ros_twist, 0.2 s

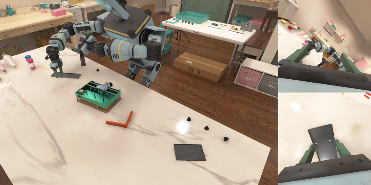R 547 -359 13, 1 0 -100, -84 -55 -1, 67. L 507 -23 380, 5 -100 2, -83 -3 55, 110. Base. Camera 1116 1015 827, -61 -52 -60, -65 76 1

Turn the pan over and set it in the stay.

right_twist: {linear: {x: 0.000, y: 0.000, z: 0.000}, angular: {x: 0.00, y: 0.00, z: 0.00}}
right_gripper: {position: 0.050}
left_twist: {linear: {x: -0.026, y: -0.008, z: -0.031}, angular: {x: 0.07, y: -0.22, z: -0.19}}
left_gripper: {position: 0.110}
cmd_vel: {linear: {x: 0.000, y: 0.000}, angular: {z: 0.00}}
